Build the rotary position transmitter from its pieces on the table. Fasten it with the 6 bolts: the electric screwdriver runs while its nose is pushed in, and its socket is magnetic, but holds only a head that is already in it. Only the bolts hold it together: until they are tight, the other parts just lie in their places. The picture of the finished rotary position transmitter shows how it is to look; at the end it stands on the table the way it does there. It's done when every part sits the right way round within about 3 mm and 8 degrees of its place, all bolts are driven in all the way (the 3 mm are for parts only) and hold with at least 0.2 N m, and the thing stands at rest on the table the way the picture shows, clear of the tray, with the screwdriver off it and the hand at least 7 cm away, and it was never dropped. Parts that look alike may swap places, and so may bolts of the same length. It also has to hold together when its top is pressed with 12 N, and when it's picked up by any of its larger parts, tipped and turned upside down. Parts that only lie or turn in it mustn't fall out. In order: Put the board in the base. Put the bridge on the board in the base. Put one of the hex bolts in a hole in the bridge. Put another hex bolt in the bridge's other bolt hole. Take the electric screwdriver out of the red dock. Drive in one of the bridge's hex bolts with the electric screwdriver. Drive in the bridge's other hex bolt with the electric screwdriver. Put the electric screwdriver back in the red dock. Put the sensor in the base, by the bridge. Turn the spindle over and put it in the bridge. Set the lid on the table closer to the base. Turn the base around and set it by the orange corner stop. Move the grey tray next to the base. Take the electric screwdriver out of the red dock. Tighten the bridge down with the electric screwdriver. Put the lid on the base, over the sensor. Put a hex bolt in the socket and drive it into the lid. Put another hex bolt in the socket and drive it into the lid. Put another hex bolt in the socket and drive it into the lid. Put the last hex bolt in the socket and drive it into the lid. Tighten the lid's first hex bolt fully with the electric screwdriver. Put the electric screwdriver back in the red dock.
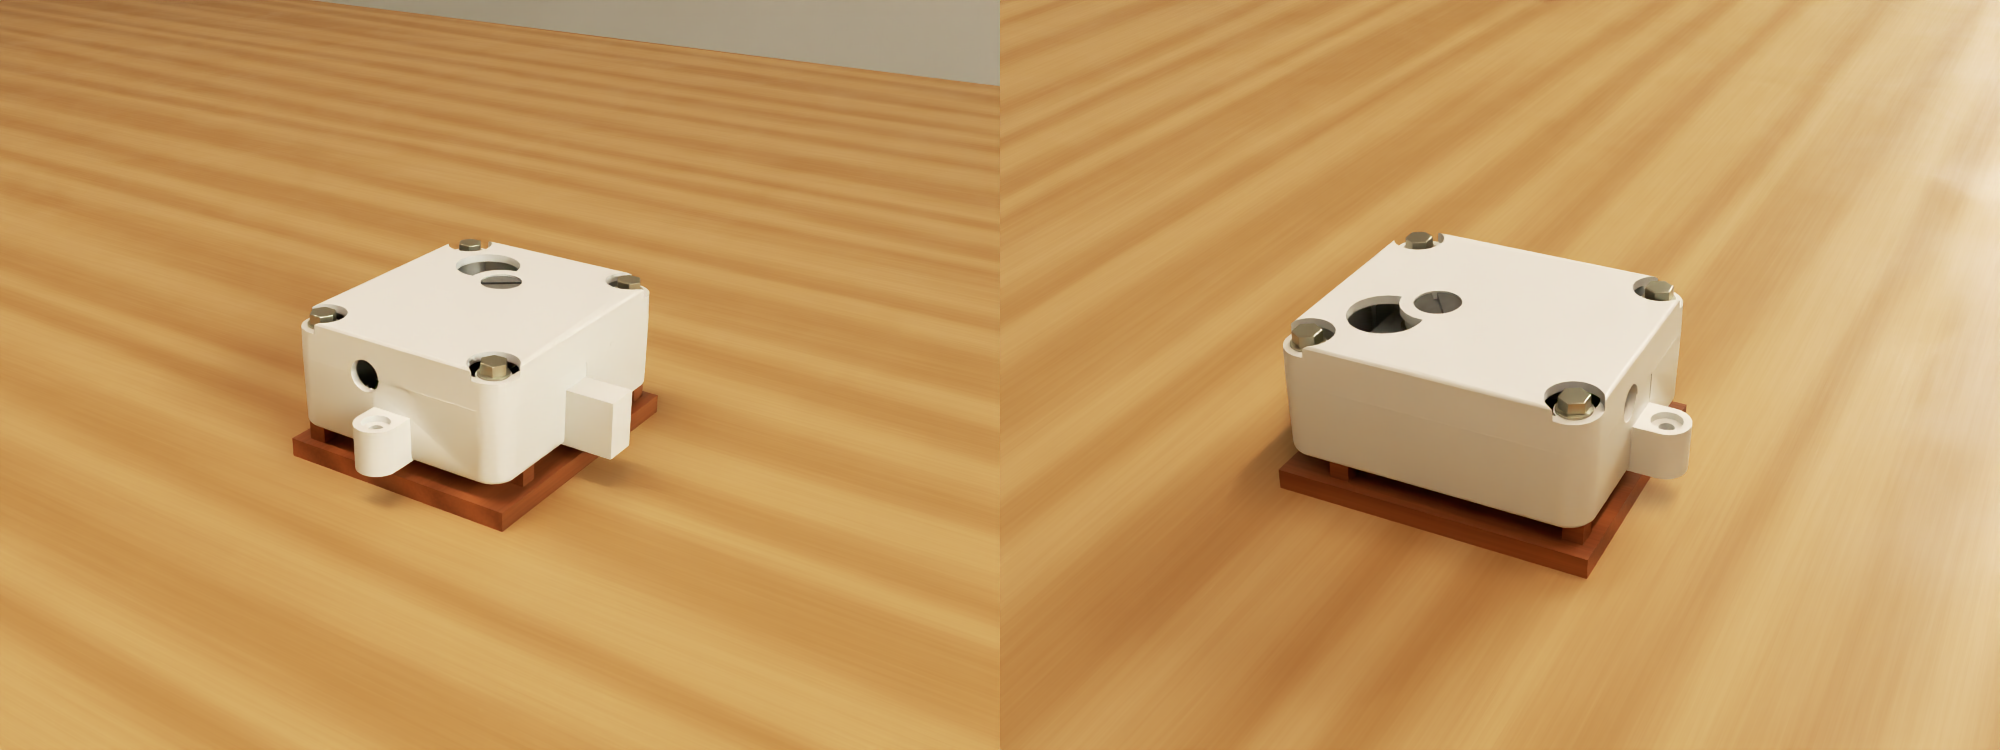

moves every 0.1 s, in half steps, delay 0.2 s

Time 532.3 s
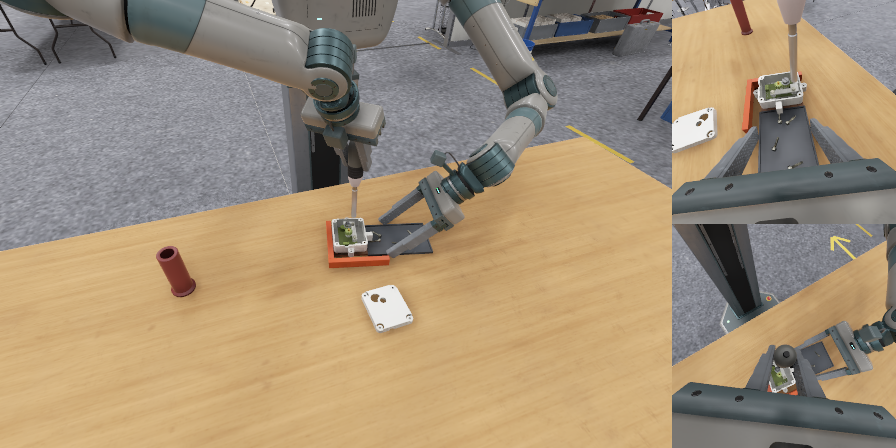C544 R509599398523587544589499455032e412511372 L526643389430571496495500600096e621590461

R497500503
hold
hold
hold
hold
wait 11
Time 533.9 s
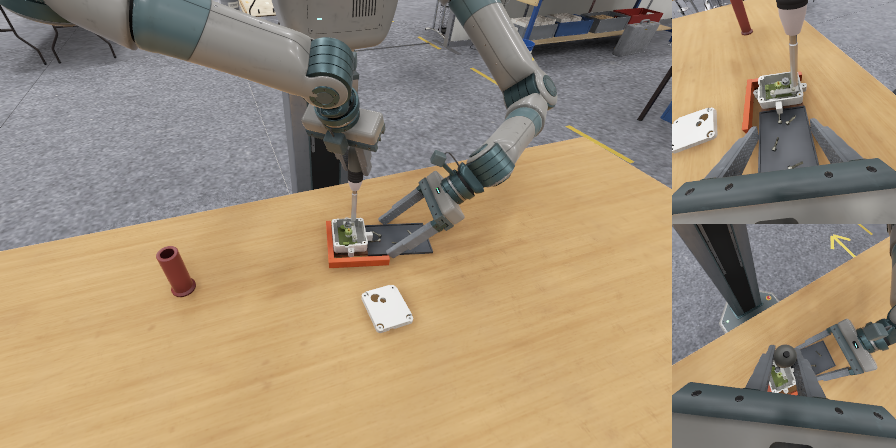C544 R509601398523587544589499455032e413512372 L526643389430571496495500600096e621590461

hold
hold
hold
hold
hold
hold
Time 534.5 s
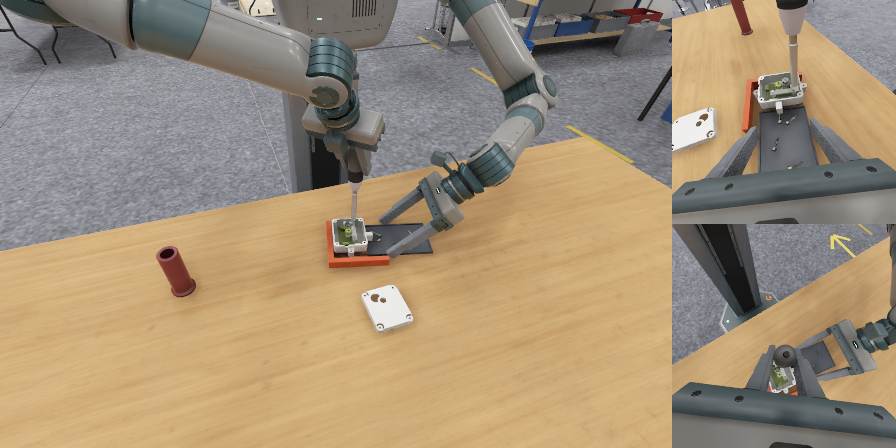C544 R509601398523587544589499455032e413512372 L526643389430571496495500600096e621590461

hold
hold
hold
hold
hold
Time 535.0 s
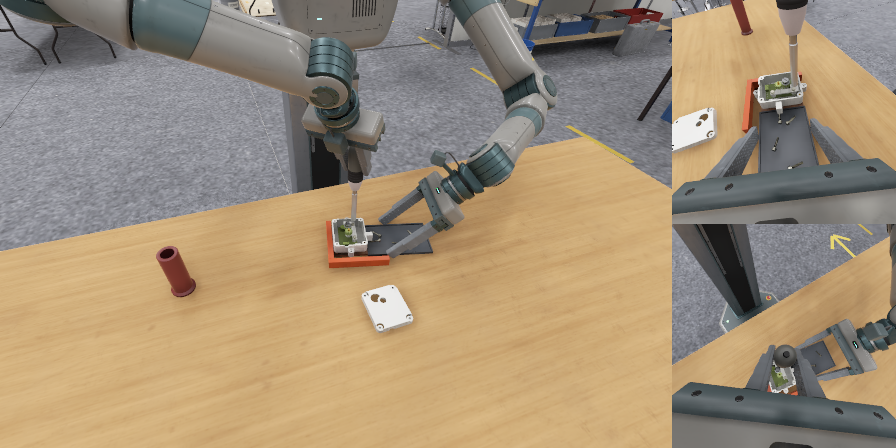C544 R509601398523587544589499455032e413512372 L526643389430571496495500600096e621590461

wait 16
R496498501
R496502499500502500500
R496508499
R496512501
R496512501500502500500
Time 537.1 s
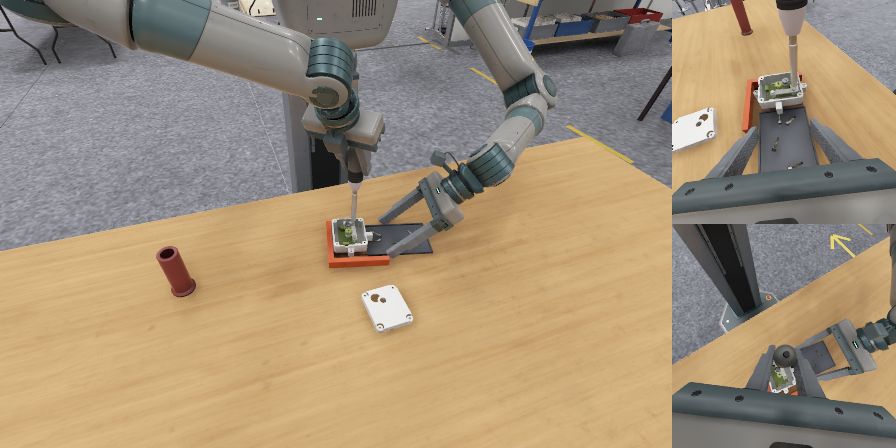C544 R509601398523587544589499455032e413512372 L526643389430571496495500600096e621590461

R498512500
R498512500
R498514500
R496516501
R497510503
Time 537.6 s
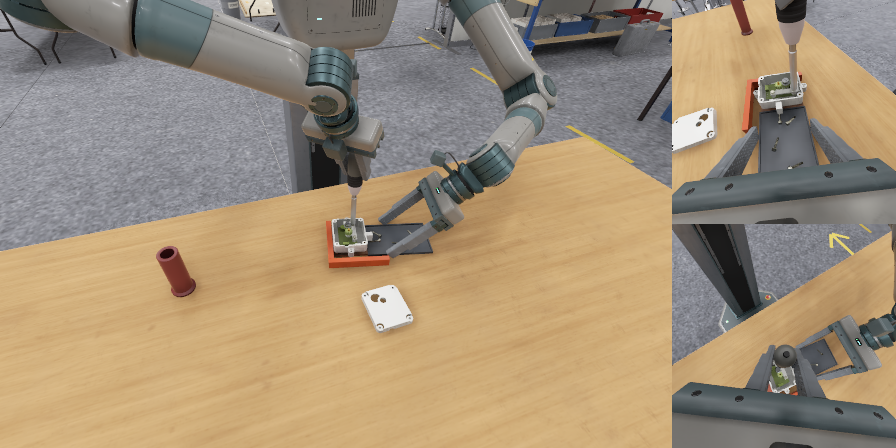C544 R509604398523587544588500453032e413514371 L526643389430571496495500600096e621590461

hold
hold
hold
hold
R497510505
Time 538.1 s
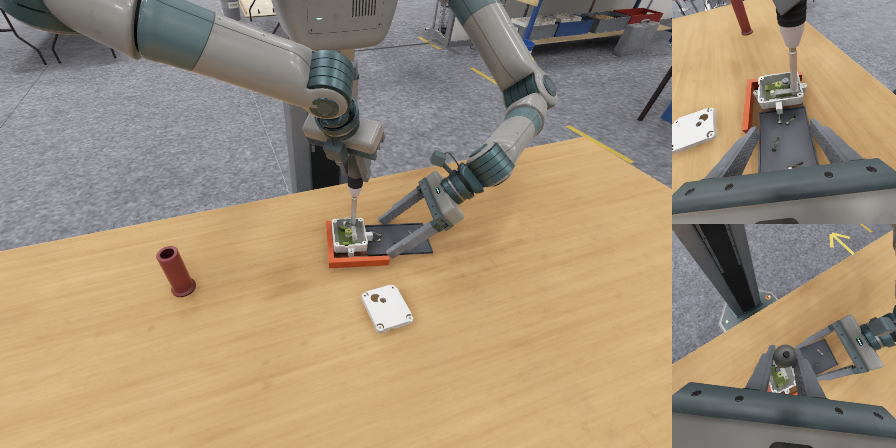C544 R509605398523587544588500453032e414514371 L526643389430571496495500600096e621590461

hold
hold
R496508509
hold
hold
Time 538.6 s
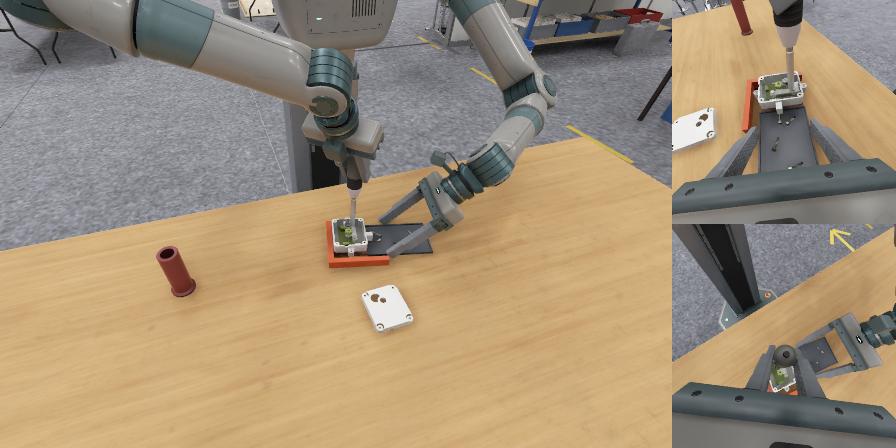C544 R508605397522588543588500453032e414514371 L526643389430571496495500600096e621590461

hold
R499510506
hold
hold
R497508507
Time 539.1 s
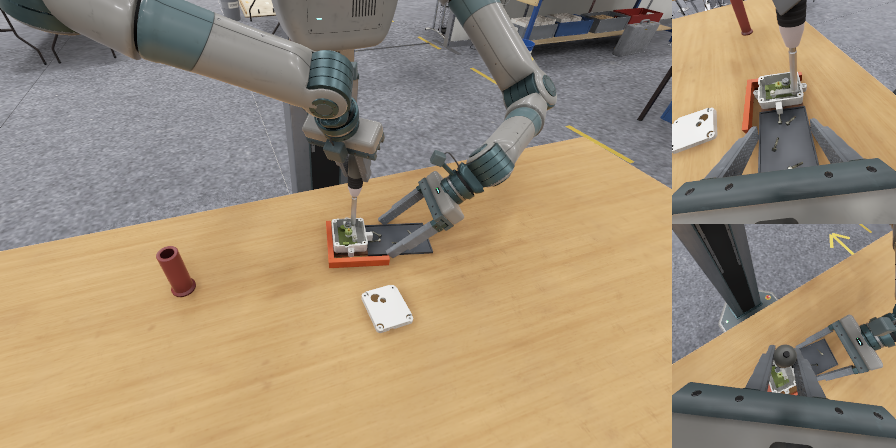C544 R509605397524587543588499453032e413514371 L526643389430571496495500600096e621590461

hold
L482494504
R497510507
hold
hold
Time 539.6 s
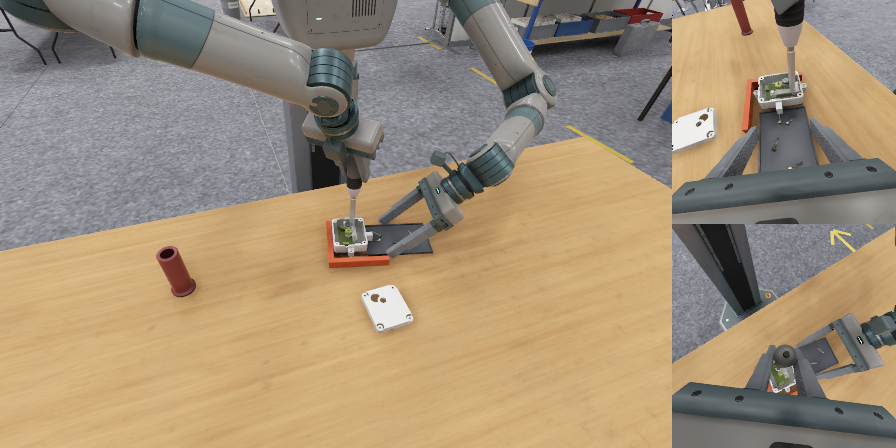C544 R508605398522587543588501453032e414514371 L526643389430571496495500600096e621590461

hold
R501508504
hold
hold
hold
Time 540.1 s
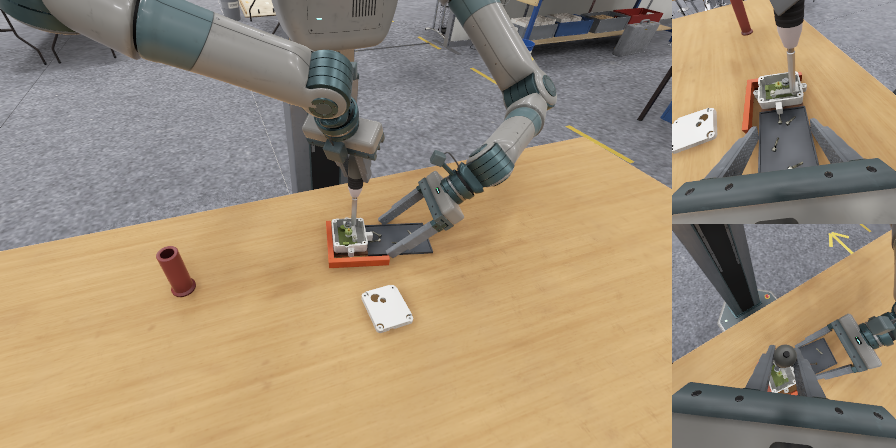C544 R508605397523587543588500453032e414514371 L526643389430571496495500600096e621590461

R495510503
hold
R499510504
hold
hold
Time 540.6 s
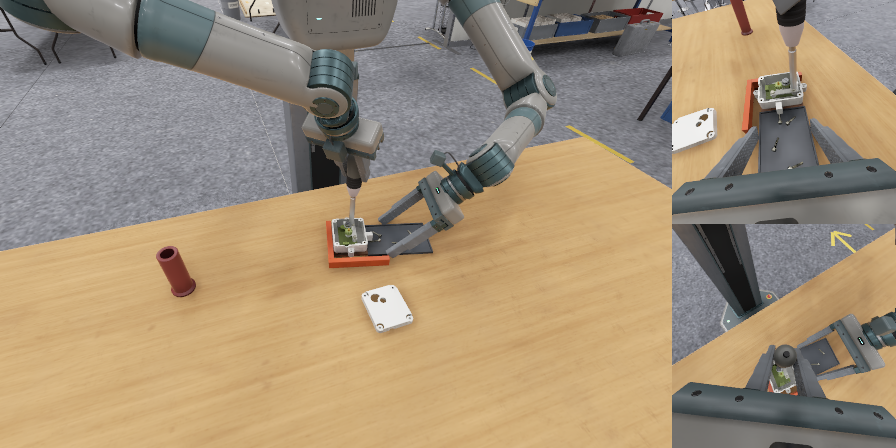C544 R509605398523587544589500453032e414515371 L526643389430571496495500600096e621590461

hold
hold
R498508509
R501508504
hold
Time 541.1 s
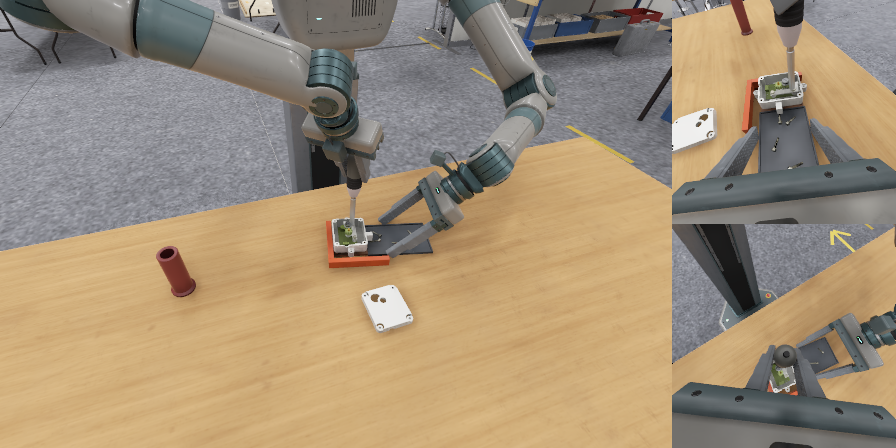C544 R508605398522587544588501453032e414514371 L526643389430571496495500600096e621590461

R496510507
R499510504
hold
hold
hold
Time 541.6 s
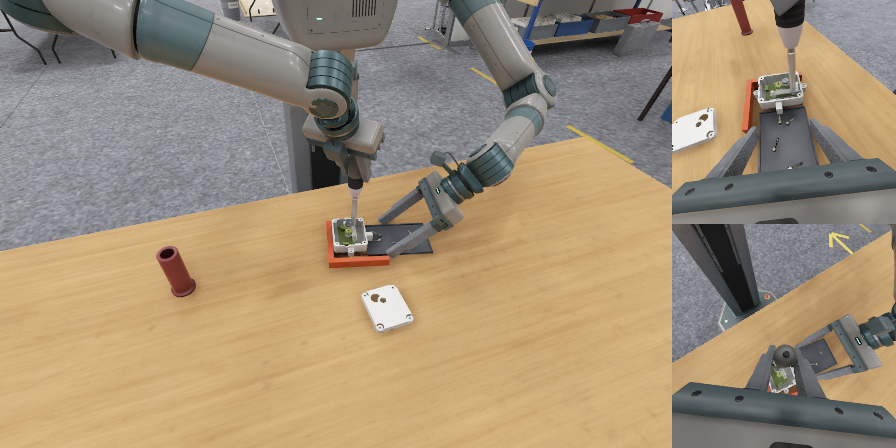C544 R509605397523587543588499453032e413514371 L526643389430571496495500600096e621590461

hold
hold
hold
hold
Re462676523
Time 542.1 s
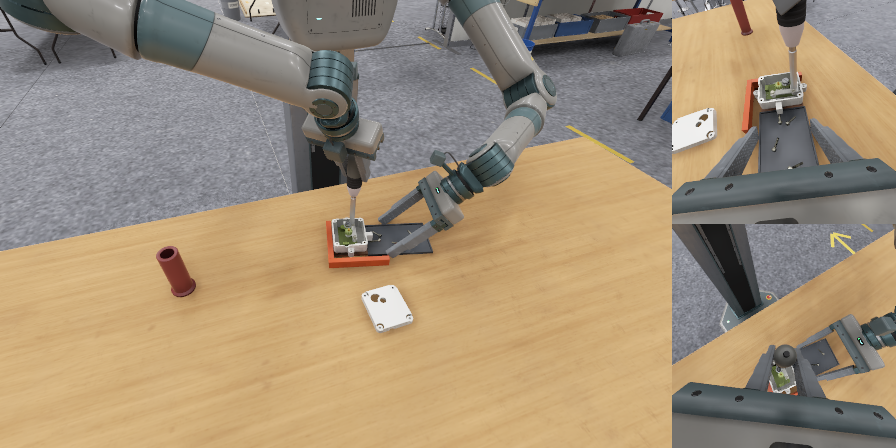C544 R508605398522587544589501454032e414515371 L526643389430571496495500600096e621590461

hold
hold
hold
R493508497
hold
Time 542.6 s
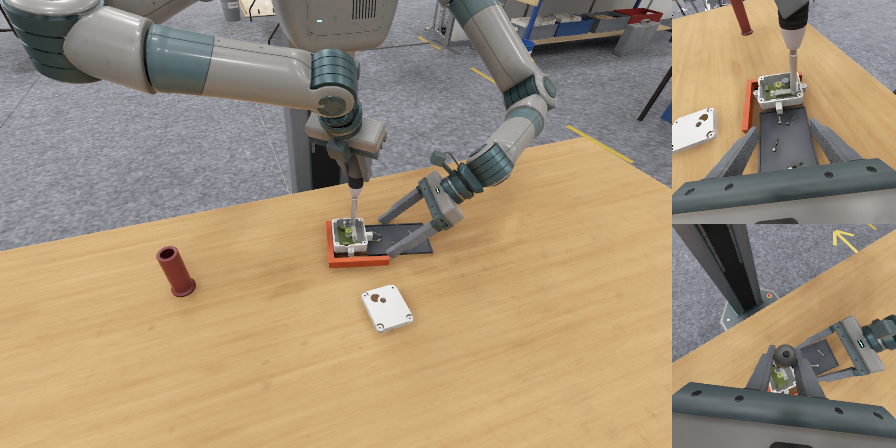C544 R509605398522587544589500455032e410533373 L526643389430571496495500600096e621591461

R496510501
R496510501
hold
hold
R496510501
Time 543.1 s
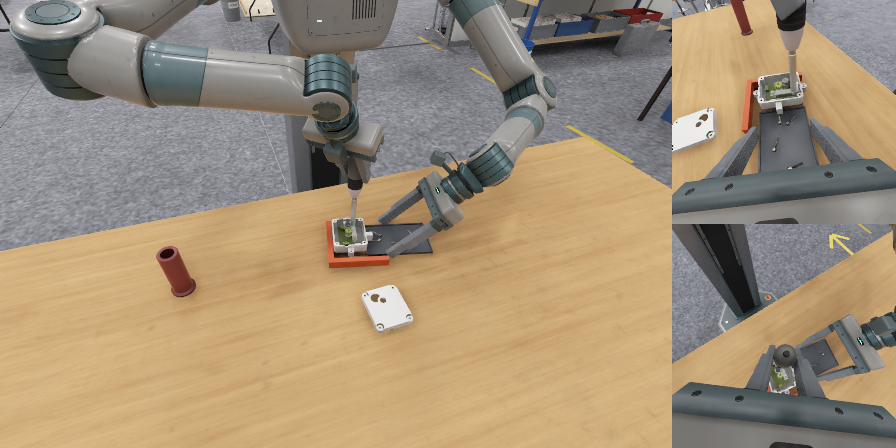C544 R509605398523586545589500453032e408536374 L526643389430571496495500600096e621591461

hold
R496512501
hold
hold
R494510501
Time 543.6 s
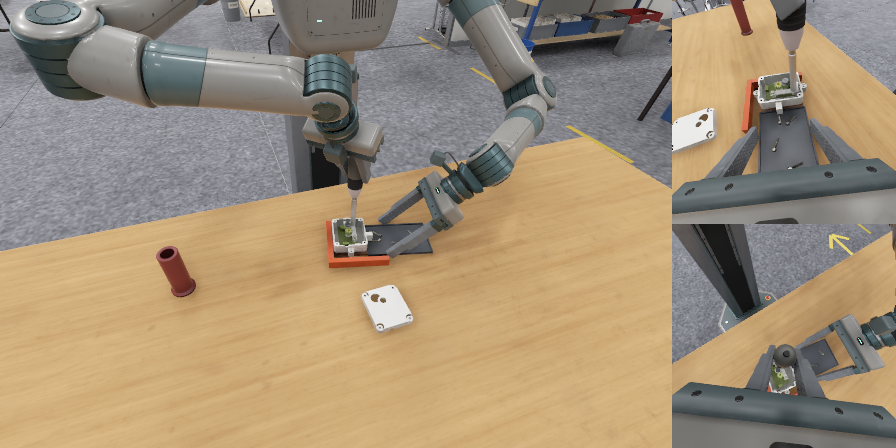C544 R509605398523586545588500453032e408536374 L526643389430571496495500600096e621591461

hold
hold
hold
hold
hold
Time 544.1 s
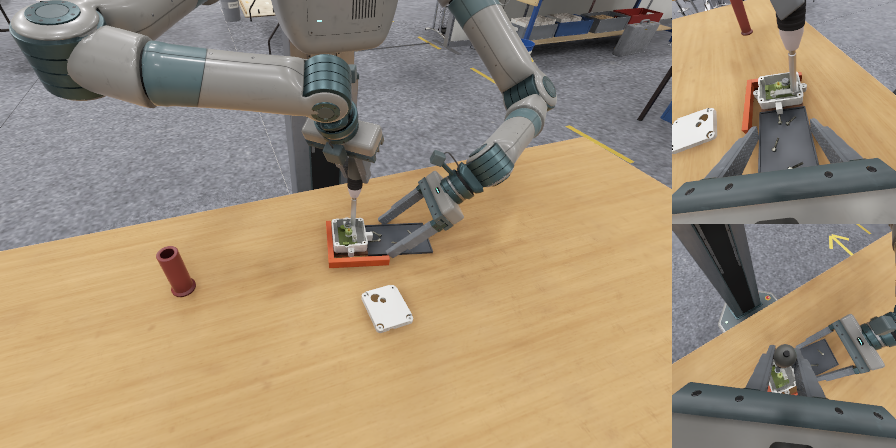C544 R509605398524586545588500453032e408536374 L526643389430571496495500600096e621591461

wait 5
Re499560513
hold
R496510501
R496498501
R496488501
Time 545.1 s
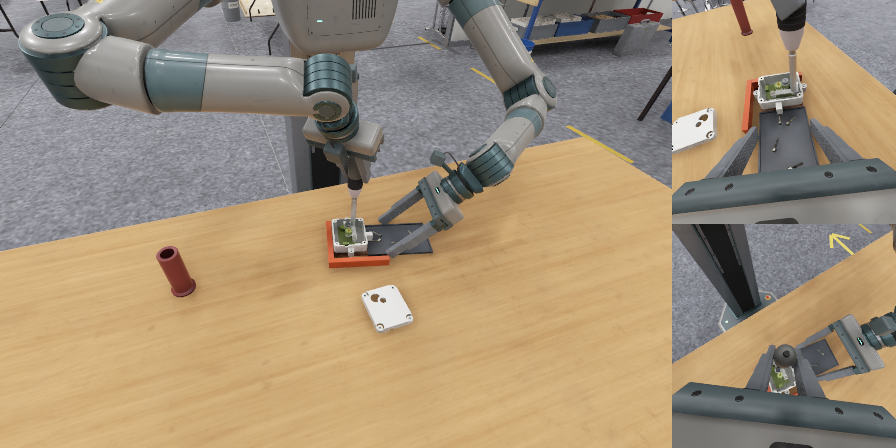C544 R509606398523587544589500454032e408541375 L526643389430571496495500600096e621591461

R497482503
R494482501
R494478501
R496478501
hold
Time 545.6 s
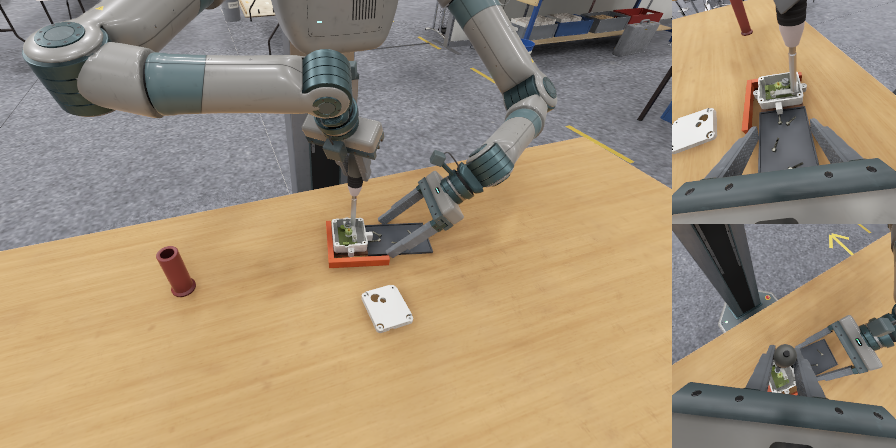C544 R509604398524587544588500453032e408542376 L526643389429571496495500600096e622591461

R499492502
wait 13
R496496501
hold
hold
hold
hold
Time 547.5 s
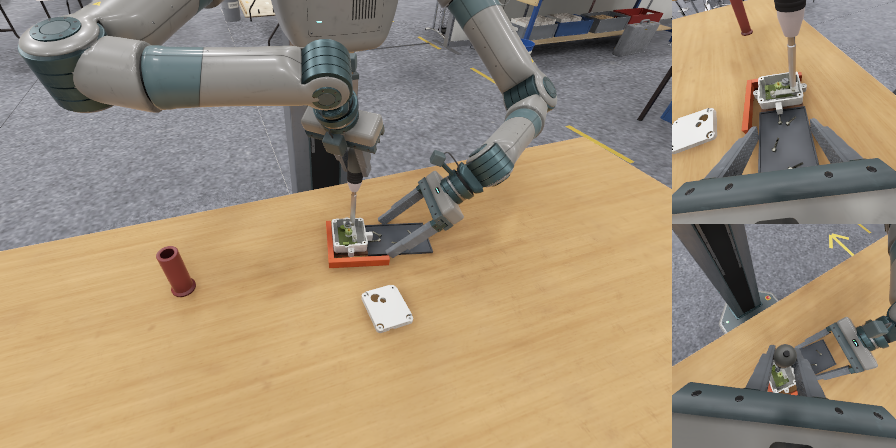C544 R508601398523587544588500453032e408540375 L526643389430571496495500600096e622591461

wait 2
R496492501
R497482497
R496476484
R498480466
R499490451
R500500449
R501508459
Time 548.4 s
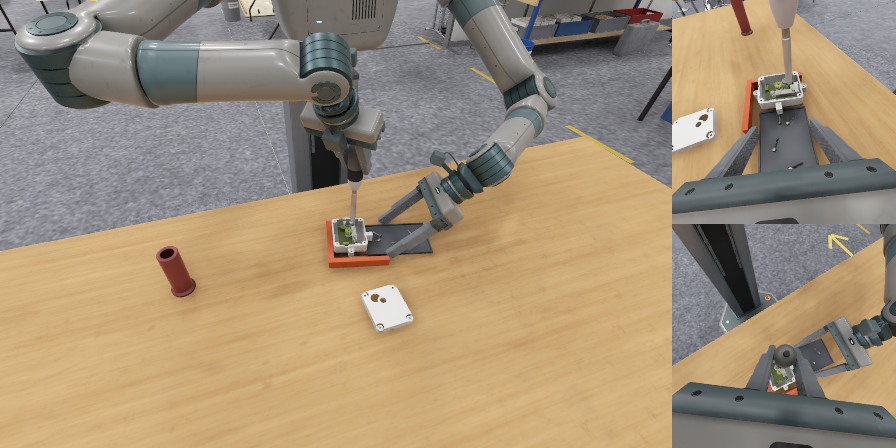C544 R508599396523587544588500453032e408539375 L526643389429571496495500600096e622591461

R498518476
R497520488
hold
hold
hold
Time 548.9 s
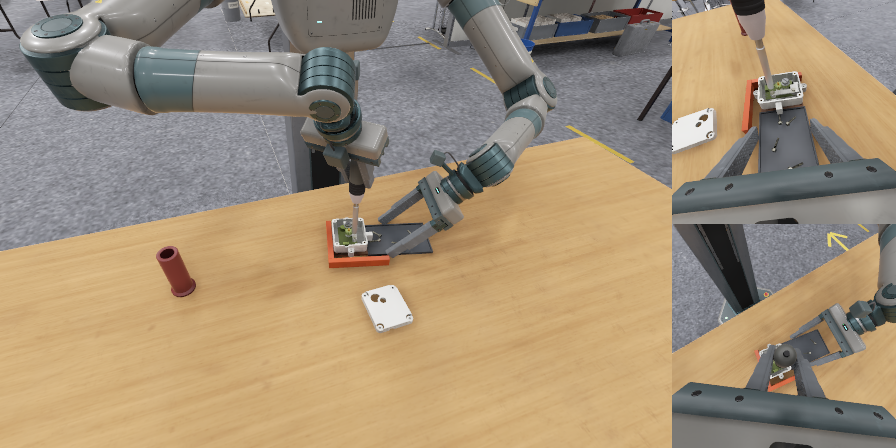C544 R509601387523587544588500453032e409540375 L526643389430571496495500600096e622591461

hold
hold
hold
hold
hold
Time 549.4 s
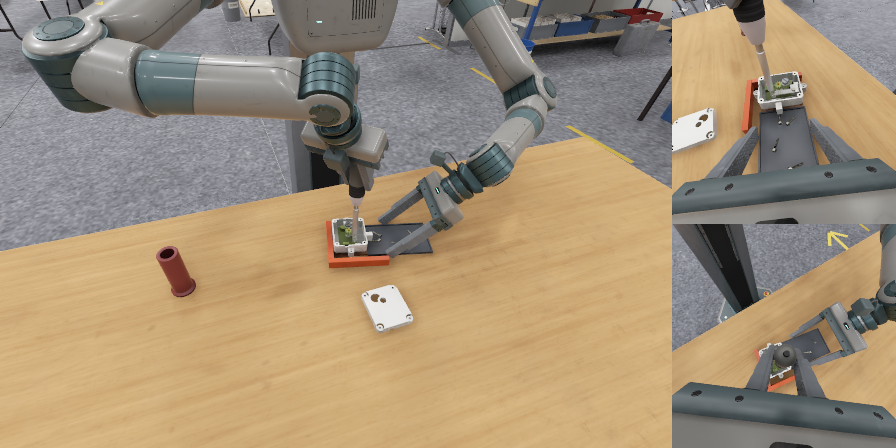C544 R509602387523587544588500453032e409540375 L526643389429571496495500600096e622591461

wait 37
R497502503
R497506503
R497512503502500500500
R499512502
R499514502
R499516502
hold
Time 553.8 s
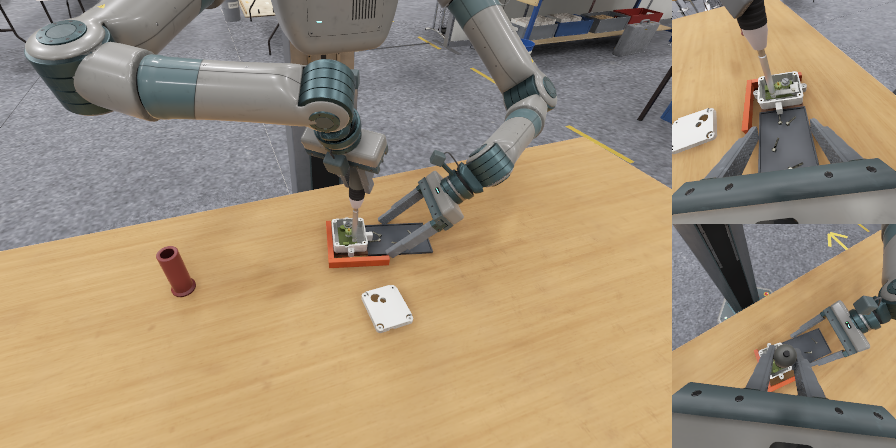C544 R509604387523586545588500453032e409541375 L526643389429571496495500600096e622591461

hold
hold
hold
R495508503
hold
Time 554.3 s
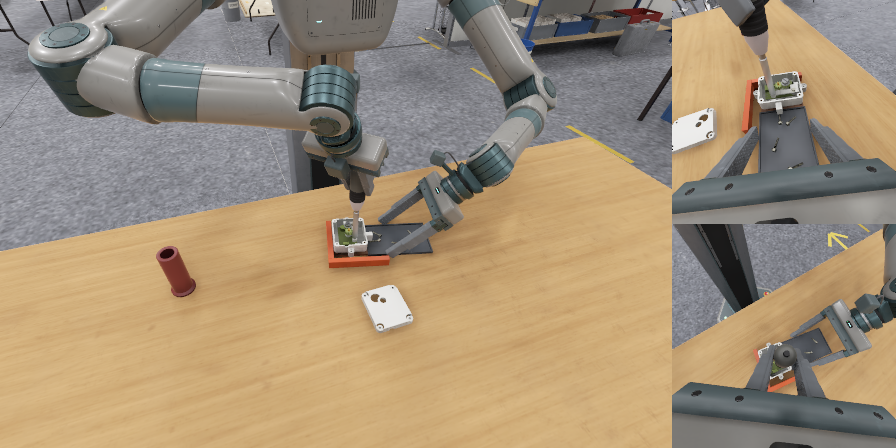C544 R509605387523586545589500454032e410542375 L526643389429571496495500600096e621591461

R495510503
hold
R497510503
hold
hold
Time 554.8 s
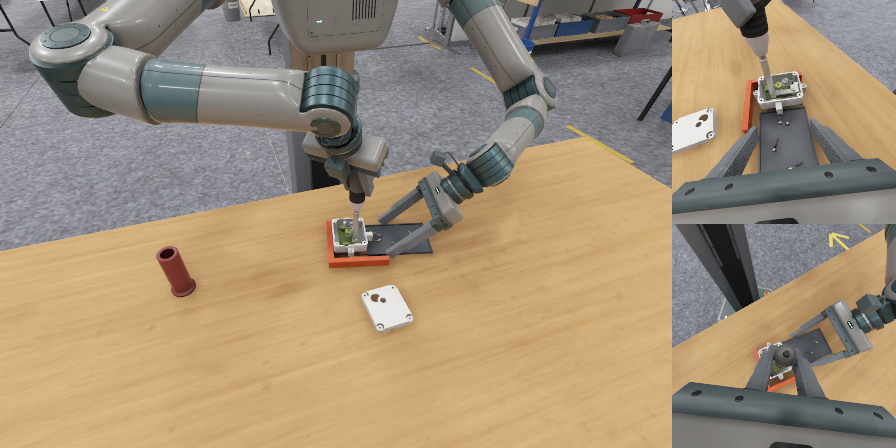C544 R509606387523586545589500454032e410542375 L526643389429571496495500600096e621591461

R495510503
R495512503
hold
hold
R495510503
hold
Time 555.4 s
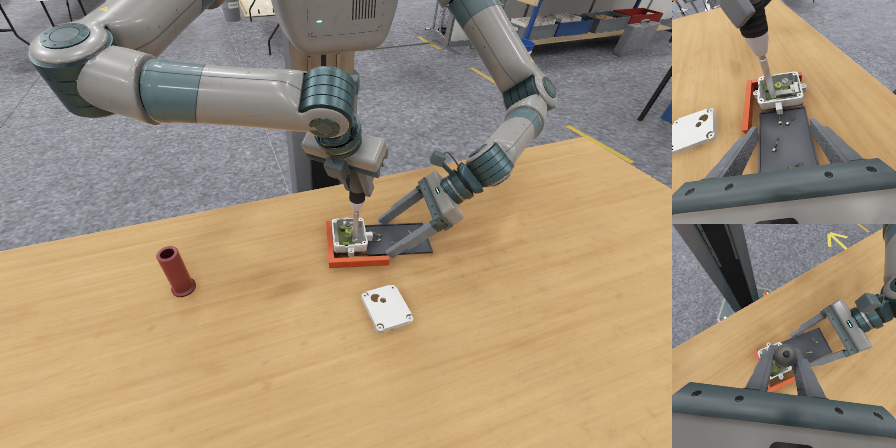C544 R509606387524586545588500453032e410542375 L526643389429571496495500600096e621591461

hold
R495512503
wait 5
R497510503
hold
R497512503
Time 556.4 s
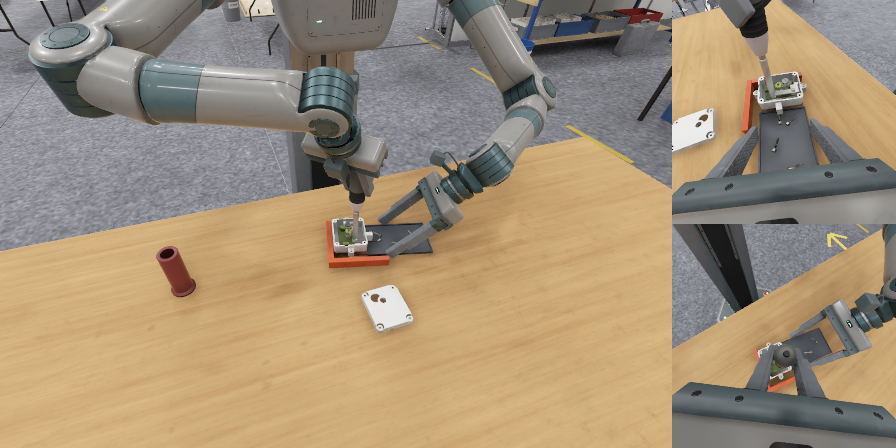C544 R509606387524586545588500453032e410543375 L526643389429571496495500600096e621591461

hold
hold
R495510503
hold
R495512503
hold
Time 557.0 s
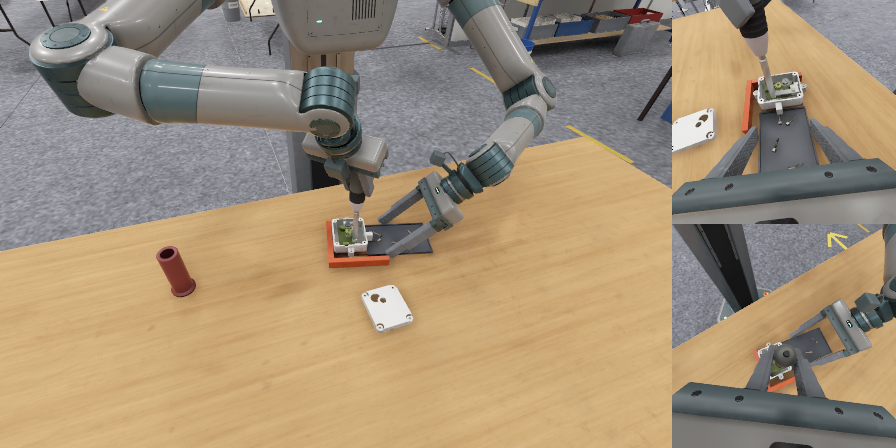C544 R509606387524586545588500453032e410542375 L525643389429571496495500600096e621591461

hold
hold
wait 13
Re507576521
hold
R495506503
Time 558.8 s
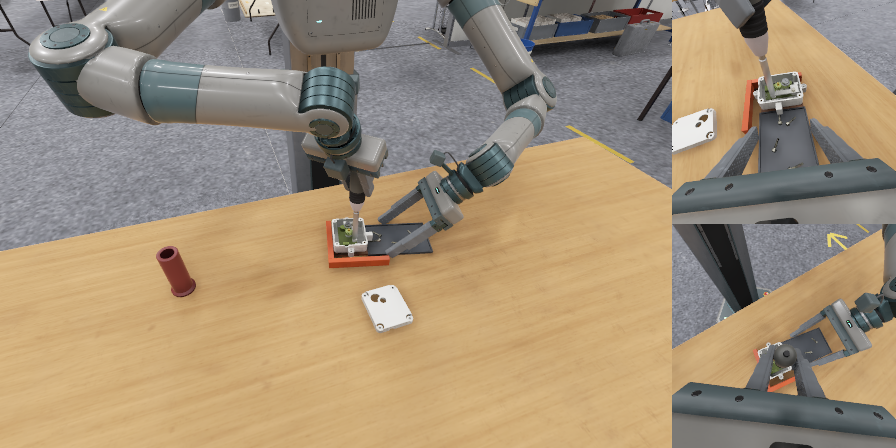C544 R509606387524586545588500453032e410543375 L525643389429571496495500600096e621591461

R495494503
R495484503
R495480503
R495482503
R495478503
